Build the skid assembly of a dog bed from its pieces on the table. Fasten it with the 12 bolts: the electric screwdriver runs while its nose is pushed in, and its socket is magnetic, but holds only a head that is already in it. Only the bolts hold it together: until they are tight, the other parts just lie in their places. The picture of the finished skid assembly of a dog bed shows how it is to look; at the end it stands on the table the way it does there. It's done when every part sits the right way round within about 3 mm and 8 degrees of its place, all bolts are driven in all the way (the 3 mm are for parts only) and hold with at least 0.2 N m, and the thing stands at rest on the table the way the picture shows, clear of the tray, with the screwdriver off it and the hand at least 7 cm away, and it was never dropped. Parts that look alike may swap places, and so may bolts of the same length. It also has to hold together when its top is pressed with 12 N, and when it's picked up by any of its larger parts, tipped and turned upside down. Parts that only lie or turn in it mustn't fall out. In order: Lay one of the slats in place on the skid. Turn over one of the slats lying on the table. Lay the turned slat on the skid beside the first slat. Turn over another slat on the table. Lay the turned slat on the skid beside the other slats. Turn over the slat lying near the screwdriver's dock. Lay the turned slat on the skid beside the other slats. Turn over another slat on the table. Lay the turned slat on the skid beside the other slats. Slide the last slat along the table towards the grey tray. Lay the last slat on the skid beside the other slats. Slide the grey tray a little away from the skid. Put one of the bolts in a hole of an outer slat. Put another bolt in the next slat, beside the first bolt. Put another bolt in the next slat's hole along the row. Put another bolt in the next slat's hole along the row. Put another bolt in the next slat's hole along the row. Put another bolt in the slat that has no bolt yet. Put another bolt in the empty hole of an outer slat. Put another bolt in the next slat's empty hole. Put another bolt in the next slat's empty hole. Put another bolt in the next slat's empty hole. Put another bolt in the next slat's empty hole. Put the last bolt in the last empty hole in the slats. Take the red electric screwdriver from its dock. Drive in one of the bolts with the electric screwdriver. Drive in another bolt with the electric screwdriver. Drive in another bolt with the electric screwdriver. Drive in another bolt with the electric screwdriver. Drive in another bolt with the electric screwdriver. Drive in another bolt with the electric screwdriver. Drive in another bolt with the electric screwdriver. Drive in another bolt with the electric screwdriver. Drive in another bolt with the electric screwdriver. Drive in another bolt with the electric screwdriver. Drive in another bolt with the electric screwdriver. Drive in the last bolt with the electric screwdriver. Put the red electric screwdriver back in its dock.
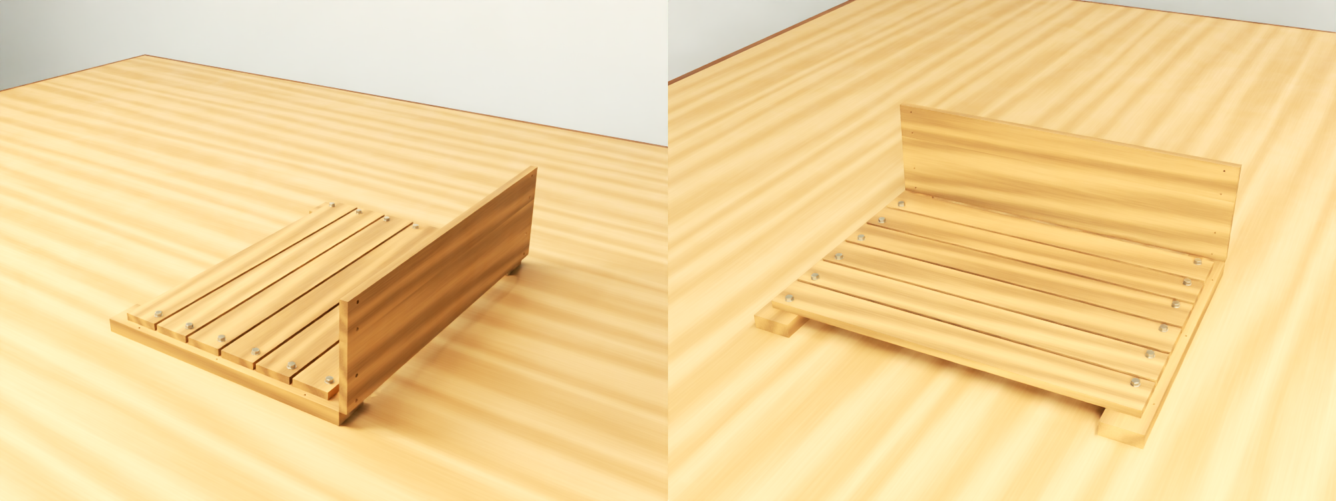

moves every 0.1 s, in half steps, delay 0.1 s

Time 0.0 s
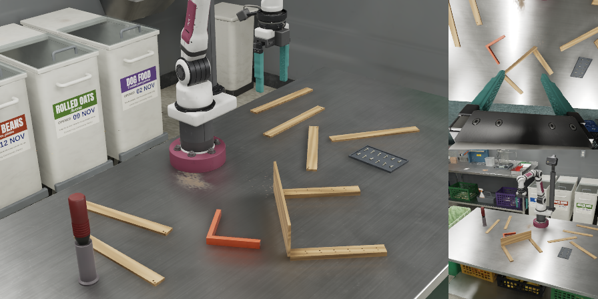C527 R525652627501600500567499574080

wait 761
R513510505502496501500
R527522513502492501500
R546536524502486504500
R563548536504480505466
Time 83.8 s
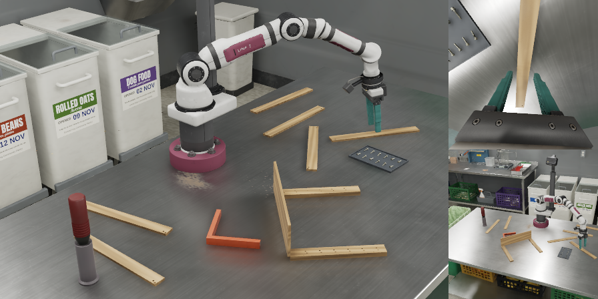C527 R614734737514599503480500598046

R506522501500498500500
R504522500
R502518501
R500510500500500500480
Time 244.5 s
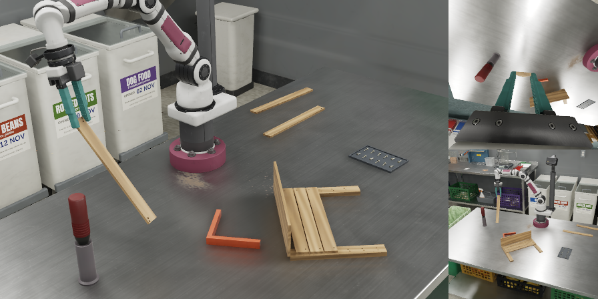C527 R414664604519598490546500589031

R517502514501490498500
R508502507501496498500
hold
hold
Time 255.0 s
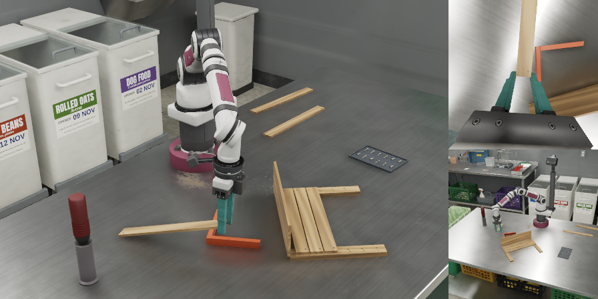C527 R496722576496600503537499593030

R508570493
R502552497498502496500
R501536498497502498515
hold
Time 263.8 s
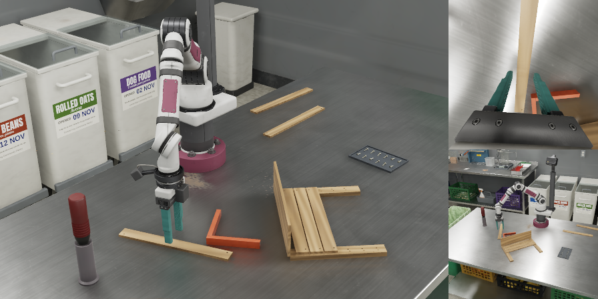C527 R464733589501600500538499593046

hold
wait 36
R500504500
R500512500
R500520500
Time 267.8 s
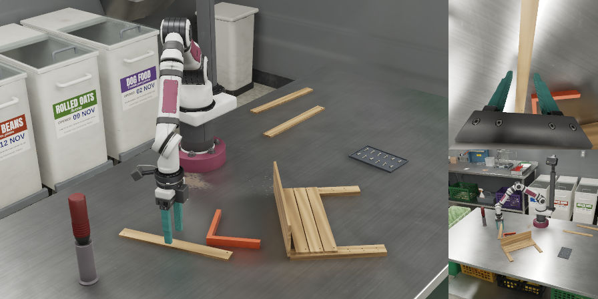C527 R464733589501600500538500593046

R500524500
R500522500
R500516500
R500510500500500500480
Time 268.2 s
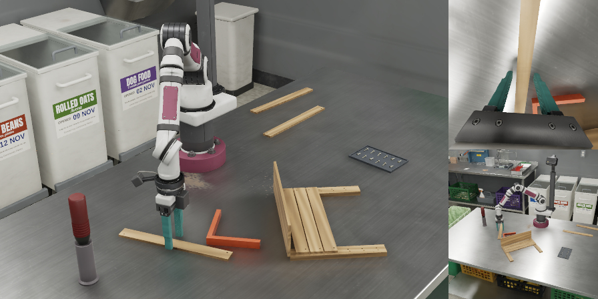C527 R464738589501600500538499593046

hold
hold
hold
hold
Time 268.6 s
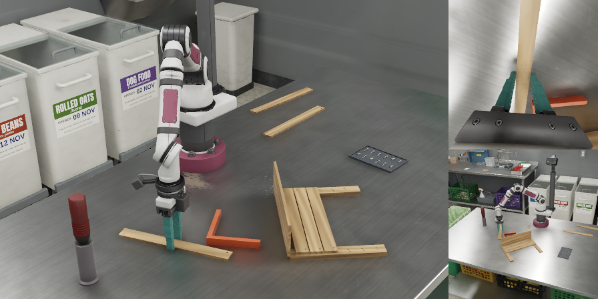C527 R464739589501600500538499593031

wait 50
R500490500
R502472501
R515452502499504502500
R542438503499512502500
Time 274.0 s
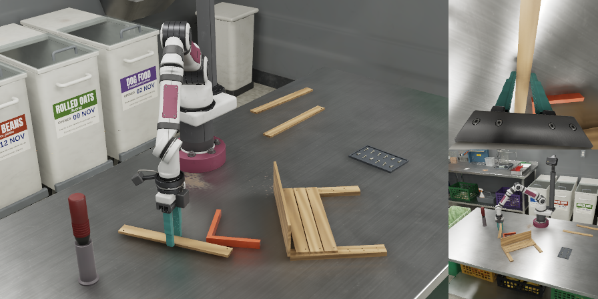C527 R464735589501600500538500592030

R567432508499520502500
R583432512500526500500
R590436516498528499500
R593442518497530501500
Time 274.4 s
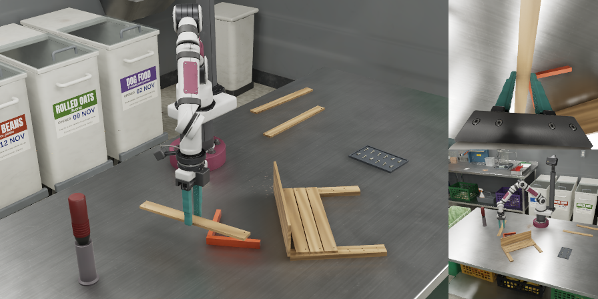C527 R479721590499600498552502585030

R597446520499530502500
R598450521500532500500
R600456522498532499500
R602462523497532501500
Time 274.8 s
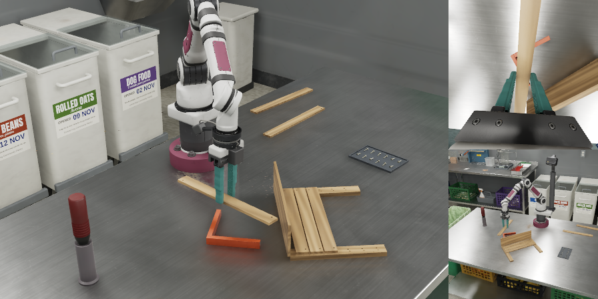C527 R498710594496600497569505572030

R605468522499534502500
R607478522499534502500
R607490522497534501500
R608500524497536501500
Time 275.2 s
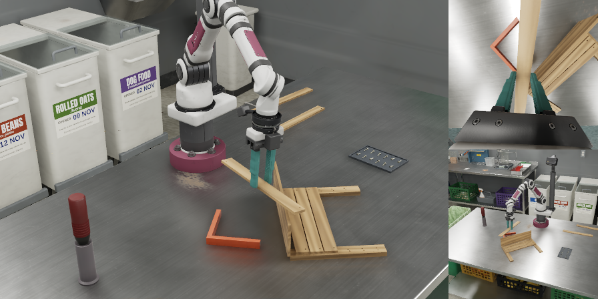C527 R520704599492600496584509553030

R610508525497536501500
R609516523499534502500
R606524523499534502500
R603532526497532501500
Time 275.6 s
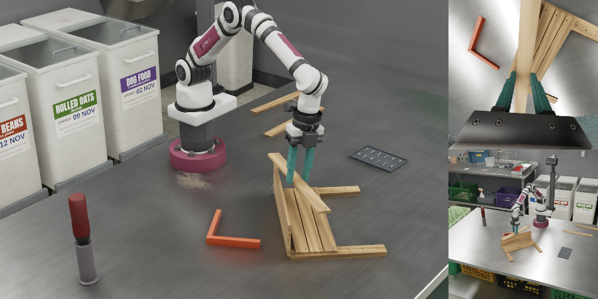C527 R539705603489599497594512533030

R597546527497530501500
R586564526497528501500
R569578521497522501500
R541584512498514499500
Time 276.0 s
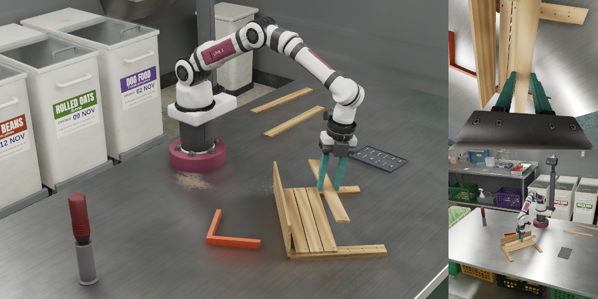C527 R560717609485599498598515509030

R519578506
R506560501
R500538500
R498516499
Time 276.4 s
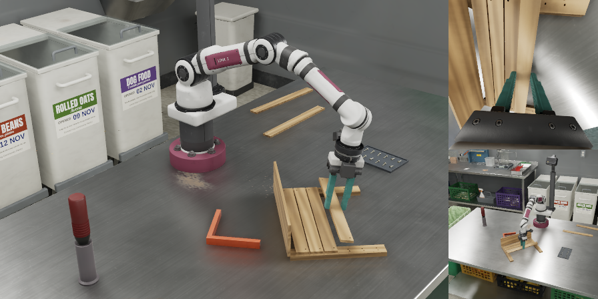C527 R564731610485599499599515505030

hold
hold
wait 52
R500504500
R498510499
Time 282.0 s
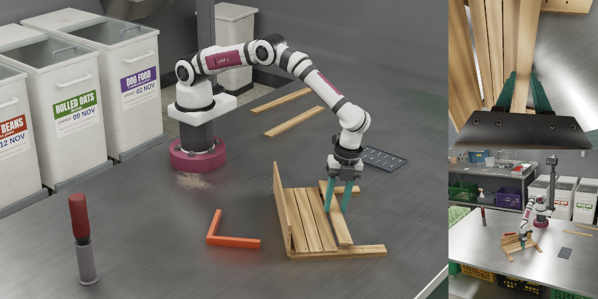C527 R564732610485599498599515505030

R499512497
R500514500500502500500
R500512500
R500510500500500500515
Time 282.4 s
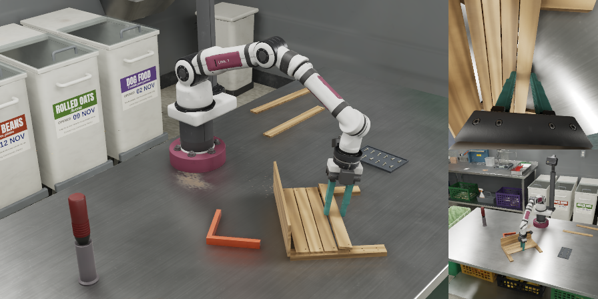C527 R564735610485599499599515504030

R500508500500500500505
hold
hold
hold
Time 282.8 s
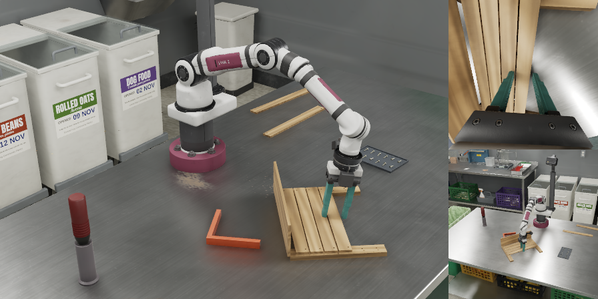C527 R564736610485599499599515504035

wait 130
R503488499
R504468500500500500525
R503462527503498502500
R502470570510496503500
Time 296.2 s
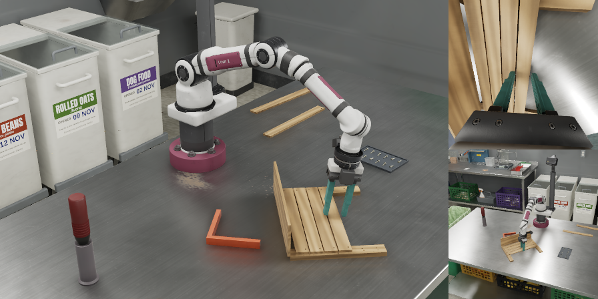C527 R564733610485599499599515504035

R498482600516494504500
R492492611518492505500
R489496616517492507500
R488498619517492507500
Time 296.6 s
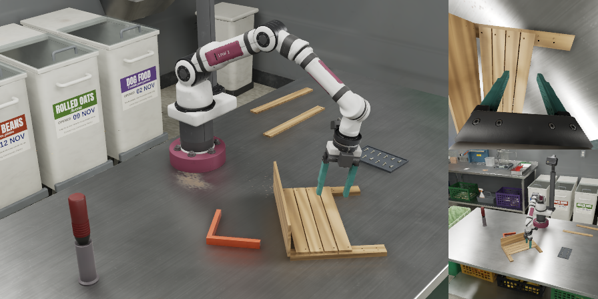C527 R564729628483598506598517510060

R489498618517492507500
R490498619515490506500
R496500617513488505500
R501500616512486502500
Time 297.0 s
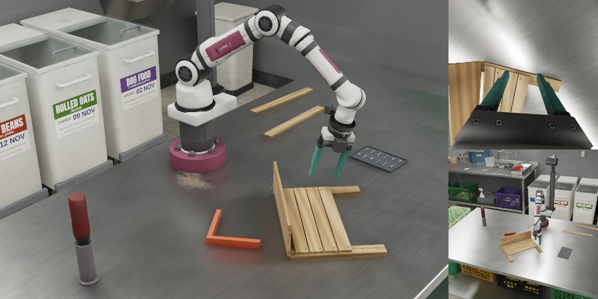C527 R562728652478597514596520518060

R507500614511484501500
R509498613509482500500
R508498612509482500500
R508496612508480498500
